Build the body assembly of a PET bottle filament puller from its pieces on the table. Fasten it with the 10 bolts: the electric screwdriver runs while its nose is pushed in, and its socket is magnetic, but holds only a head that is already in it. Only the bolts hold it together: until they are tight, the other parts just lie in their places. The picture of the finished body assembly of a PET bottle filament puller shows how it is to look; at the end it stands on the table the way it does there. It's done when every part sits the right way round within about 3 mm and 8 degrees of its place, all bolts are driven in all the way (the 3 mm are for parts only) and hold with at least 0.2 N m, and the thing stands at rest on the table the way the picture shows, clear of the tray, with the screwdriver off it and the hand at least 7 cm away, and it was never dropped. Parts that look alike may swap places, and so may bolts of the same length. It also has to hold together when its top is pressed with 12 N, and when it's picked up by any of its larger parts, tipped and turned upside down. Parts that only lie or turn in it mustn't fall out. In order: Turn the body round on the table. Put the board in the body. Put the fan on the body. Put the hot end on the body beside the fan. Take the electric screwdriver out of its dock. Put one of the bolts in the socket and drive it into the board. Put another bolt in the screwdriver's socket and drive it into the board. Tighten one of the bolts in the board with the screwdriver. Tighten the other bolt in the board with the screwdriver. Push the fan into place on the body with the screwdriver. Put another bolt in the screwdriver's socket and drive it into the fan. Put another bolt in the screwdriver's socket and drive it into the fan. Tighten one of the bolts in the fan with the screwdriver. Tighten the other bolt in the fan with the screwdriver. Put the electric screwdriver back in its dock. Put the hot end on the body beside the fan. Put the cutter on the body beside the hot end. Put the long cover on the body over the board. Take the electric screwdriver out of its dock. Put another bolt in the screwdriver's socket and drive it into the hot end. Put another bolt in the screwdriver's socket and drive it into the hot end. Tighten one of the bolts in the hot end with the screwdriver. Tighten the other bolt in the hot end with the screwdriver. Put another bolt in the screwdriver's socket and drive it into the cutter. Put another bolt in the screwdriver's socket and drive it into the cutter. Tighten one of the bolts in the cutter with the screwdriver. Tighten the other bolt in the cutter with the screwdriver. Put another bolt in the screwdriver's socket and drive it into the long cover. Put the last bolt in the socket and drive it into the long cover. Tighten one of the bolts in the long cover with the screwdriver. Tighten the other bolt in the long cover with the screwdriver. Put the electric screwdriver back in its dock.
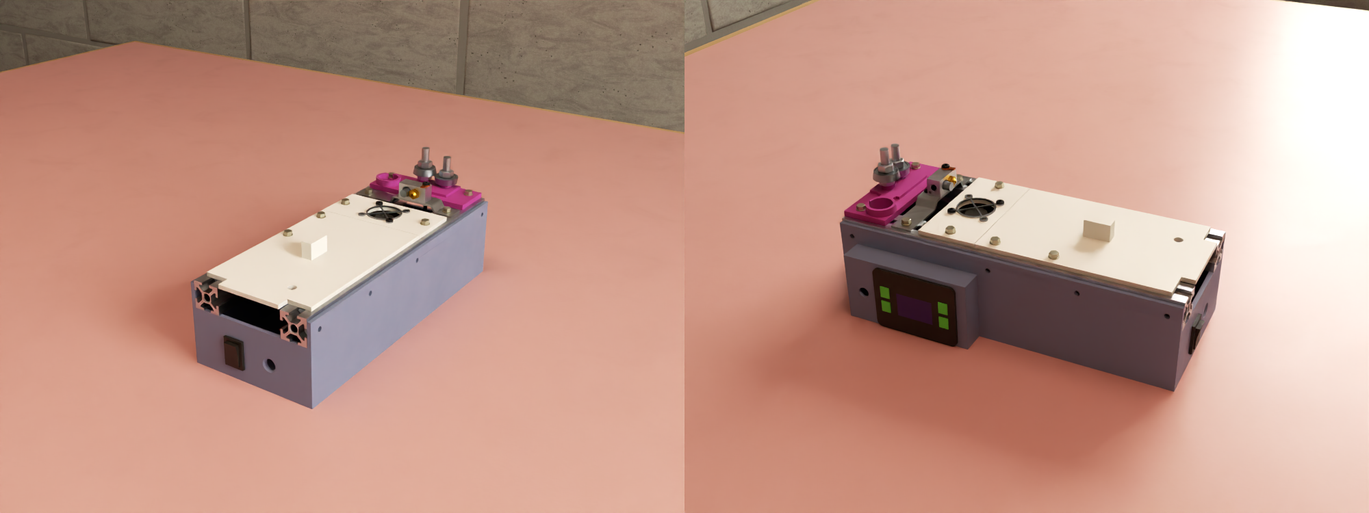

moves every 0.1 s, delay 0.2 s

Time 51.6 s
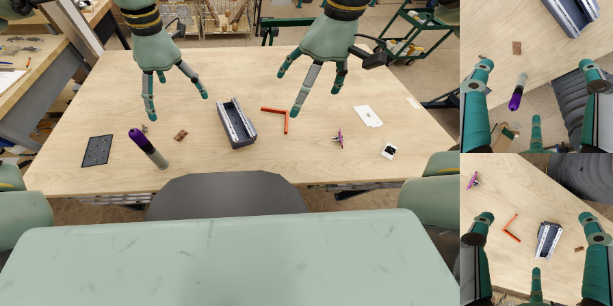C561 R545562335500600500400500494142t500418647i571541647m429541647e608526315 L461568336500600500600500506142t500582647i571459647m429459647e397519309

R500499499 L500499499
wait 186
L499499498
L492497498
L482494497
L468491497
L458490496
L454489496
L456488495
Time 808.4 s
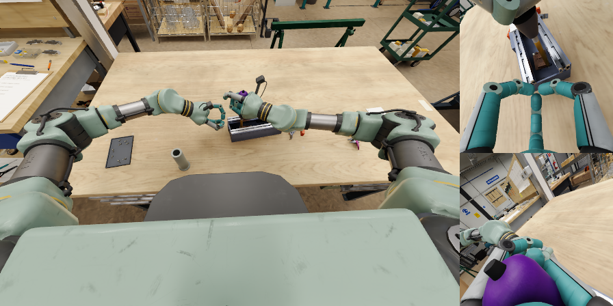C561 R497601365415505552527590535012t500503636i487492557m519487585e609580306 L494629359580558514522493403008t500512633i510494633m490494632e397579304

R502499503501510501500
R502499503500509500500t500503498i526520462
R501499501i528521464
hold
R500499499500501501500i526520462
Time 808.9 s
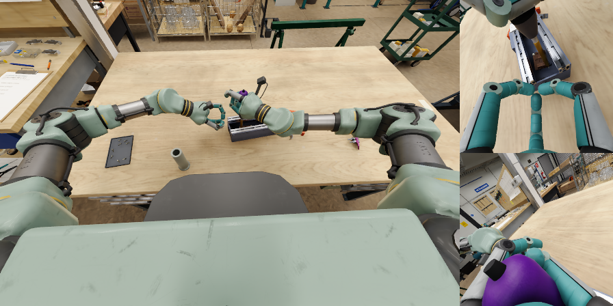C561 R498601367423505564532590531012t500503636i487492557m519487585e607576309 L494629359580558514522493403008t500512633i510494633m490494632e397578304

Ri528521464
hold
Ri526520462
Ri528521464
hold
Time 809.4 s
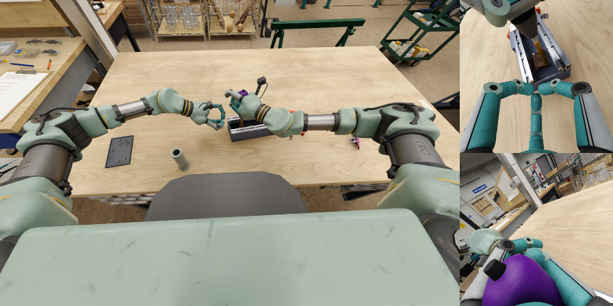C561 R498601367424505564532590531012t500503636i487492557m519487585e607577309 L495629359580558514522493403008t500512633i510494633m490494632e397578304

Ri526520462
Ri528521464
hold
Ri526520462
Ri528521464
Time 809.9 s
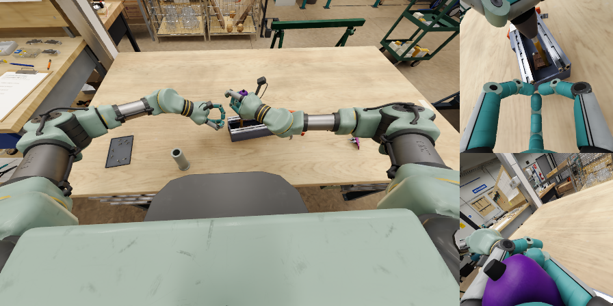C561 R498601367424505564532590531012t500503636i487492557m519487585e607576309 L495629359580558514522493403008t500512633i510494633m490494632e397578304

hold
Ri526520462
Ri528521464
hold
Ri526520462
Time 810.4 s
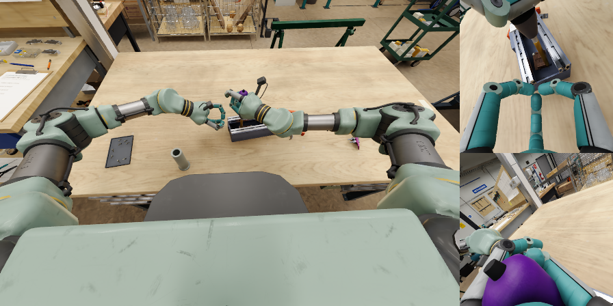C561 R498601367424505564532590531012t500503636i487492557m519487585e607576309 L495629359580558514522493403008t500512633i510494633m490494632e397578304

Rt500502499i528521464
R501498500500503501500
R502499501500506501500i526520462
R503498502501508501500i528521464
R503498502501509501500
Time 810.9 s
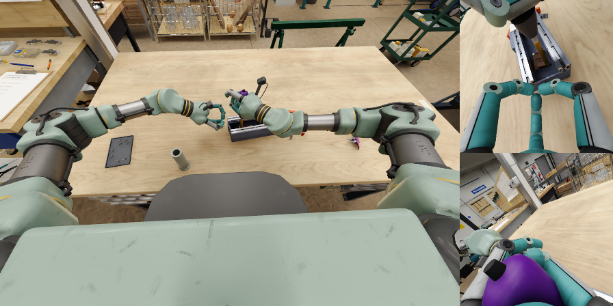C561 R498601368425505566533590530012t500503636i487492557m519487585e607576309 L495629359580558514522493403008t500512633i510494633m490494632e397578304

R503498503500510501500i526520462
R503499503500510501500i528521464e492505503
R503499502500509501500
R503499502500509500500t500503498i526520462
R502499501i528521464
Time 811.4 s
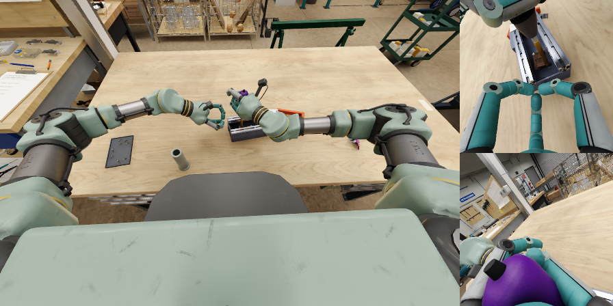C561 R500601370435505576536590526011t500503636i487492557m519487585e605578309 L494629359580559514522493403008t500512633i510494633m490494632e397578304

hold
R500499499500501501500i526520462
R500499499500501501500t500503499i528521464
hold
Ri526520462
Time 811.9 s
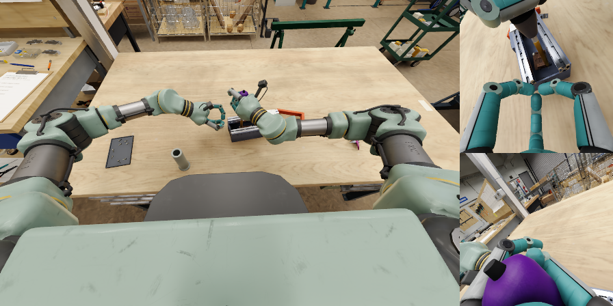C561 R501601370440505580538590523012t500503635i487492557m519487585e603579310 L495630359580558514522493403008t500512633i510494633m490494632e397579304

Ri528521464
hold
Ri526520462
Ri528521464
hold
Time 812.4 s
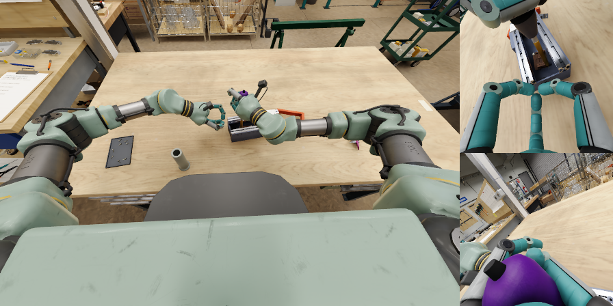C561 R501601370440505580538589523012t500503636i487492557m519487585e603580310 L495630359580558514522493403008t500512633i510494633m490494632e397579304

Ri526520462
Ri528521464
hold
Ri526520462
Ri528521464
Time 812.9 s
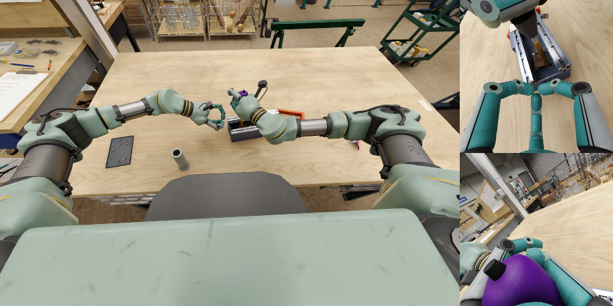C561 R501601370440505580538589523012t500503636i487492557m519487585e603580310 L495630359580558514522493403008t500512633i510494633m490494632e397579304

hold
Ri526520462
Ri528521464
Rt500504498
Ri526520462
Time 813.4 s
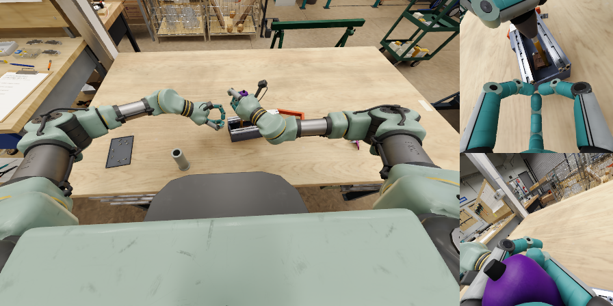C561 R501601370440505580538589523012t500503636i487492557m519487585e603580310 L495630359580558514522493403008t500512633i510494633m490494632e397579304

Ri528521464
hold
Ri526520462
Ri528521464
Rt500503498
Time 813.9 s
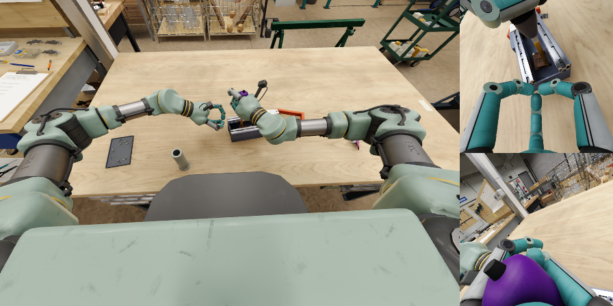C561 R501601370440505580538589523012t500503636i487492557m519487585e603580310 L495630359580558514522493403008t500512633i510494633m490494632e397579304

Ri526520462
Ri528521464
hold
Ri526520462
Ri528521464
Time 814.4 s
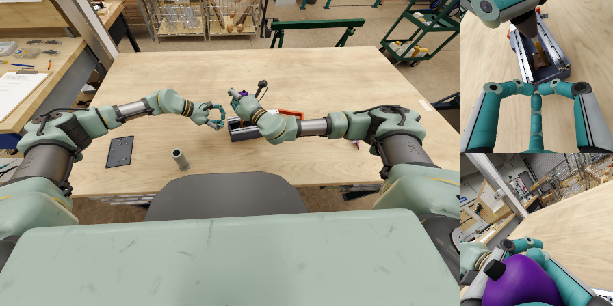C561 R501601370440505580538589523012t500504635i487492557m519487585e603580310 L495630359580558514522493403008t500512633i510494633m490494632e397579304

hold
Ri526520462
Ri528521464
hold
Ri526520462
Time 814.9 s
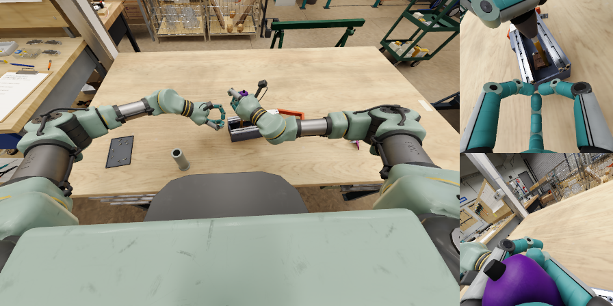C561 R501601370440505580538589523012t500504635i487492557m519487585e603580310 L495630359580558514522493403008t500512633i510494633m490494632e397579304

Ri528521464
hold
Ri526520462
Ri528521464
Rt500502499
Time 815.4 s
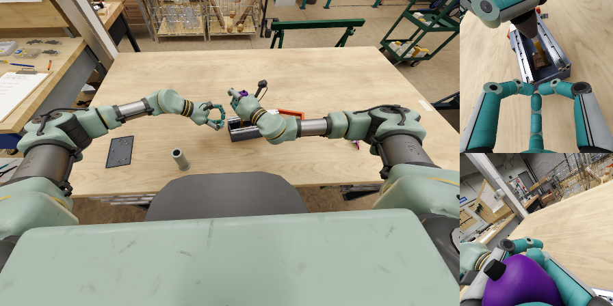C561 R501601370440505580538589523012t500504635i487492557m519487585e603580310 L495630359580558514522493403008t500512633i510494633m490494632e397579304

Ri526520462
Ri528521464
hold
Ri526520462
Ri528521464
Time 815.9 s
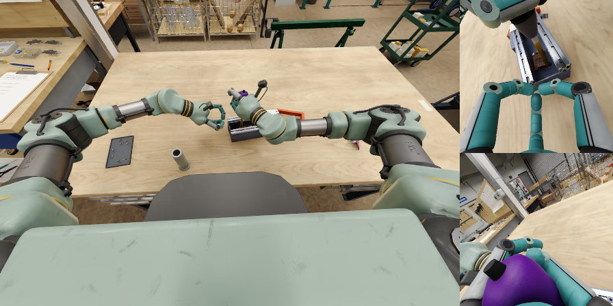C561 R501601370440505580538589523012t500503635i487492557m519487585e603580310 L495630359580558514522493403008t500512633i510494633m490494632e397579304

hold
Ri526520462
Ri528521464
Rt500503499
Ri526520462
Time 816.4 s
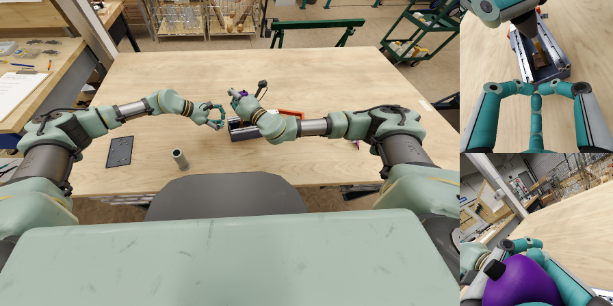C561 R501601370440505580538589523012t500503635i487492557m519487585e603580310 L495630359580558514522493403008t500512633i510494633m490494632e397579304

Ri528521464
hold
Ri526520462
Ri528521464
hold
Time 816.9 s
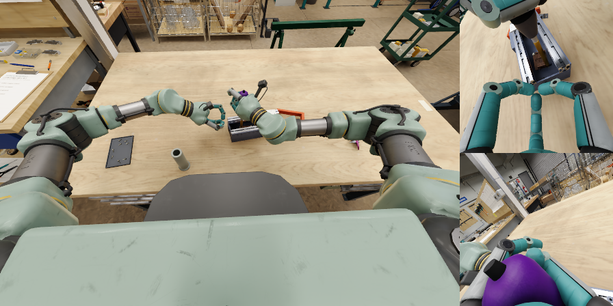C561 R501601370440505580538589523012t500503636i487492557m519487585e603579310 L495630359580558514522493403008t500512633i510494633m490494632e397579304

Ri526520462
Ri528521464
hold
Ri526520462
Ri528521464
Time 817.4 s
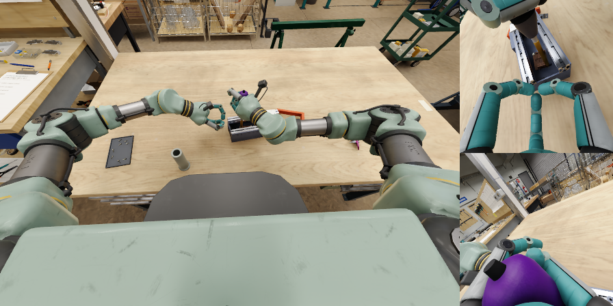C561 R501601370440505580538589523012t500503636i487492557m519487585e603579310 L495630359580558514522493403008t500512633i510494633m490494632e397579304

hold
R500498498i526520462
Ri528521464
hold
R500497499i526520462
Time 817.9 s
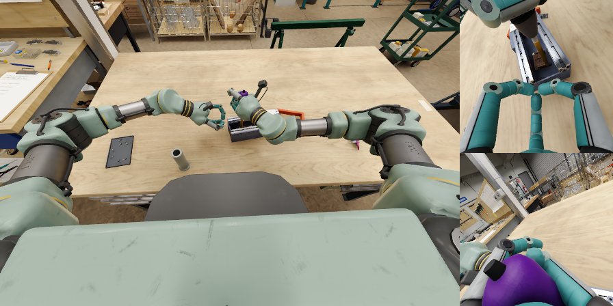C561 R501601370440505580538589523012t500503636i487492557m519487585e603580310 L495630359580558514522493403008t500512633i510494633m490494632e397579304

Ri528521464
hold
R500497498i526520462
Ri528521464
hold
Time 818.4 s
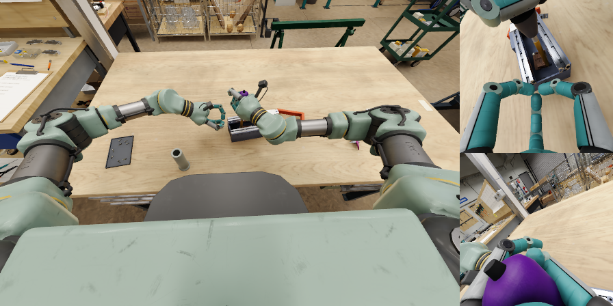C561 R501601370440505580538590523012t500503636i487492557m519487585e603580310 L495630359580558514522493403008t500512633i510494633m490494632e397579304

Ri526520462
Ri528521464
hold
Ri526521462
Ri528521464
hold
